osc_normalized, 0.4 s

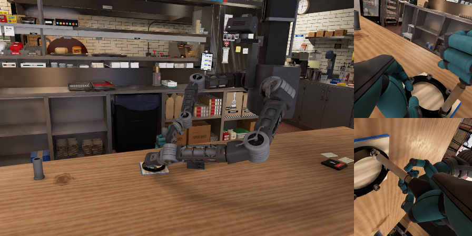R 626 155 144, 97 3 -25, -12 93 -35, 0, tips 37 64 102, 20 36 71, 5 38 70, -10 34 66. L 602 208 56, -17 -69 -71, -97 25 0, 5, tips 18 -32 107, 18 -62 108, 6 -43 74, -10 -41 66. Base. Camera 563 1396 623, -5 -96 -27, -100 4 3

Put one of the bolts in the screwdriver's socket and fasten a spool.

[-0.002, -0.002, -0.012, 0.000, 0.000, 0.000, 1.00, 0.000, 0.000, 0.000, 0.000, 0.000, 0.000, 0.000, 0.000, 0.000, 0.000, 0.000, 0.000, 0.000, 0.000, 0.000, 0.000, 0.000, 0.000, 0.89, 0.000, 0.000, 0.000, 0.000, 0.000, 0.000, 0.000, 0.000, 0.000, 0.000, 0.000, 0.000, 0.000, 0.000, 0.000]
